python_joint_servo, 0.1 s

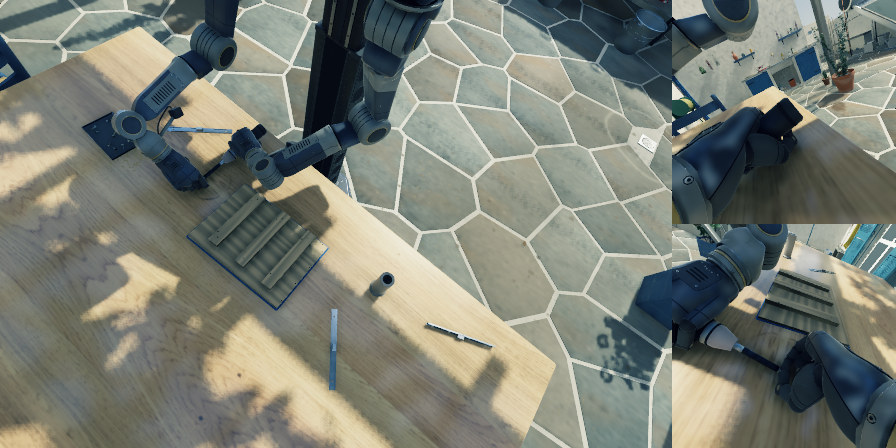R joints 6 22 -13 55 46 -88 -79, 404 -73 -4, -32 6 -95, 11 99 2, 0, tips 18 39 106, 19 51 108, 6 45 63, -11 43 56, -22 41 51. L joints 8 -3 -32 68 67 -76 -95, 209 -82 -9, -32 -39 -86, 10 89 -44, 0, tips 36 -65 102, 20 -35 71, 6 -34 71, -9 -29 66, -21 -28 66. Torso joints 659. Base. Camera 665 458 907, -42 -15 -89, -63 76 17
right.servo_j([0.103, 0.390, -0.219, 0.958, 0.803, -1.533, -1.373])
right.gripper.move(0.000)
right.move_thumb(0.018, 0.039, 0.106)
right.move_index(0.019, 0.051, 0.108)
right.move_middle(0.006, 0.045, 0.063)
right.move_ring(-0.011, 0.043, 0.056)
right.move_little(-0.022, 0.041, 0.051)
left.servo_j([0.137, -0.051, -0.567, 1.191, 1.168, -1.331, -1.654])
left.gripper.move(0.000)
left.move_thumb(0.036, -0.065, 0.102)
left.move_index(0.020, -0.035, 0.071)
left.move_middle(0.006, -0.034, 0.071)
left.move_ring(-0.009, -0.029, 0.066)
left.move_little(-0.021, -0.028, 0.066)
torso.move(0.659)
base.move(0.000, 0.000, 0.000)

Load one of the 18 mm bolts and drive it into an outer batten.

right.servo_j([0.103, 0.390, -0.219, 0.952, 0.803, -1.531, -1.374])
right.move_thumb(0.019, 0.048, 0.102)
right.move_index(0.021, 0.044, 0.104)
right.move_little(-0.022, 0.041, 0.052)
left.servo_j([0.132, -0.027, -0.572, 1.176, 1.182, -1.333, -1.642])
left.move_thumb(0.034, -0.071, 0.097)
left.move_index(0.021, -0.044, 0.056)
left.move_middle(0.005, -0.043, 0.057)
left.move_ring(-0.010, -0.041, 0.053)
left.move_little(-0.022, -0.041, 0.044)
